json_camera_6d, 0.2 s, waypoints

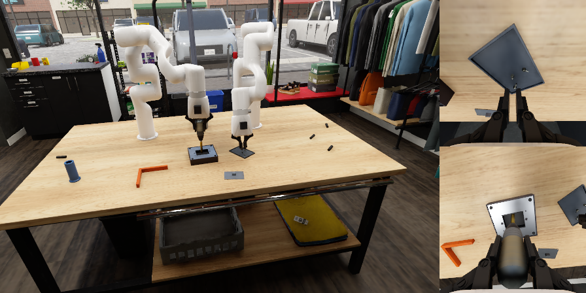R -97 -98 1229, 3 89 45, 100 -3 -1, 36. L 118 -9 1278, 9 98 16, 99 -11 13, 10. Camera 629, -4 -89 -45
{"right": {"position": [-0.097, -0.098, 1.229], "rotation": [-0.008, -0.451, 0.892, 0.999, -0.031, -0.007], "gripper": 0.036}, "left": {"position": [0.118, -0.009, 1.278], "rotation": [-0.143, -0.142, 0.980, 0.986, -0.109, 0.128], "gripper": 0.010}}

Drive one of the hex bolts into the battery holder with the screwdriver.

{"right": {"position": [-0.098, -0.094, 1.232], "rotation": [0.000, -0.450, 0.893, 0.999, -0.031, -0.016], "gripper": 0.000}, "left": {"position": [0.118, -0.009, 1.278], "rotation": [-0.144, -0.141, 0.979, 0.985, -0.111, 0.129], "gripper": 0.010}}
